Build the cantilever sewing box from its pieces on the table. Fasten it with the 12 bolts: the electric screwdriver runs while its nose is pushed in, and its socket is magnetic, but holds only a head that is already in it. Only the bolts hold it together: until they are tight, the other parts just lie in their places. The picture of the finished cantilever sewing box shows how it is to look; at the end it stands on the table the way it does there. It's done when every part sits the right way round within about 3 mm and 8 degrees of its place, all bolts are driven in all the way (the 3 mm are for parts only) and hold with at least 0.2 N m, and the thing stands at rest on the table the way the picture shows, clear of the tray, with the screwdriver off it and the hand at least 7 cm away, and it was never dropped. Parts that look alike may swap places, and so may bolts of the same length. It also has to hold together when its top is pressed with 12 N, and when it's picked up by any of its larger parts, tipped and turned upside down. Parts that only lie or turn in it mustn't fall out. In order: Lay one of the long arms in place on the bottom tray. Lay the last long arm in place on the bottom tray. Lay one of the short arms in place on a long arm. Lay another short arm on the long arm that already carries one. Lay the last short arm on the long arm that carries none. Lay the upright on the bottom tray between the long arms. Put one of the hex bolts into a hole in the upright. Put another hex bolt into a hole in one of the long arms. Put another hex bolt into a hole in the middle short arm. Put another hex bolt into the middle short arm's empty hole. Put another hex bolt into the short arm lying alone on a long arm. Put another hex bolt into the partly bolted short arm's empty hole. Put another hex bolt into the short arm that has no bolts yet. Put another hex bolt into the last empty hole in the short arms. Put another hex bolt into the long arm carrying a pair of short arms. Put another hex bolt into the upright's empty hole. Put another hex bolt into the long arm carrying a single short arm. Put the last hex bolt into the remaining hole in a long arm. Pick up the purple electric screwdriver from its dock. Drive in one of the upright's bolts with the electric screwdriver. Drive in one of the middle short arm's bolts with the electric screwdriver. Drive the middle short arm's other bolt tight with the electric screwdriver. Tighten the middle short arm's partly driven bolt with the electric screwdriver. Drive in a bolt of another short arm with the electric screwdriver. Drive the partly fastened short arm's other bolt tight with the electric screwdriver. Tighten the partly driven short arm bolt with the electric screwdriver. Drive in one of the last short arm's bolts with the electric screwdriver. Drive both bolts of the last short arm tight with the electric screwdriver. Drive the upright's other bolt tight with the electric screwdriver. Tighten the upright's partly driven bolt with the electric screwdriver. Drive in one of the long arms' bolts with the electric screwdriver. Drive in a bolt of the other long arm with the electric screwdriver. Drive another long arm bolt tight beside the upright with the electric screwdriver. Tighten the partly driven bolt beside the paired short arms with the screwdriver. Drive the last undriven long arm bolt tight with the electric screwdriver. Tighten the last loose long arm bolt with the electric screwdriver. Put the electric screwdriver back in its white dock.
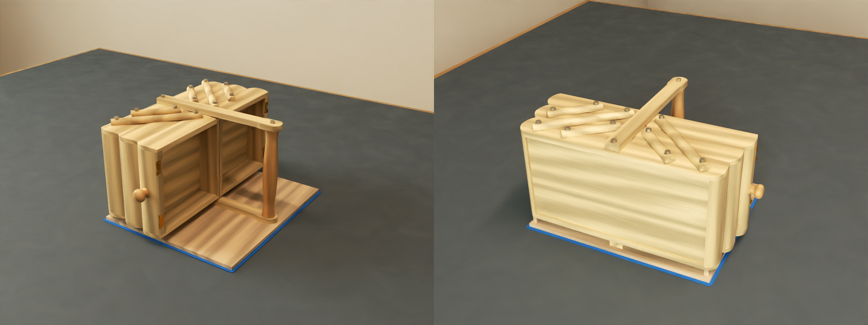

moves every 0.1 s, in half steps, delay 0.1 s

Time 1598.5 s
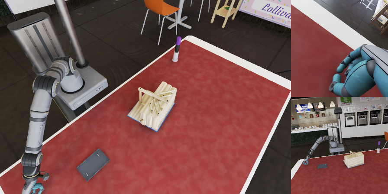C552 R383732284524596488434507425000t514531590i516549591m506536562e399641375

B504541500
B506550500
B506558501
B507563501
B507567500
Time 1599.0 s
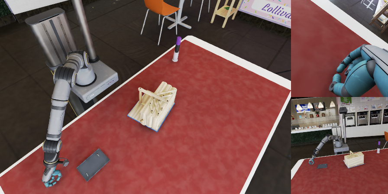C552 R402731301524596488434507425000t514531590i516549591m506536562e416641390

B507568500
B507567500
B507563500
B506557500
B505549501
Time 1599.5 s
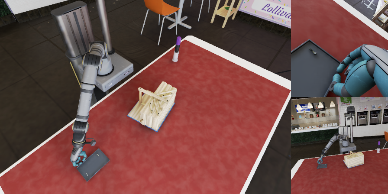C552 R428731324524596488434507425000t514531590i516549591m506536562e441641413

B504540501
B503529500
B502517500
hold
hold
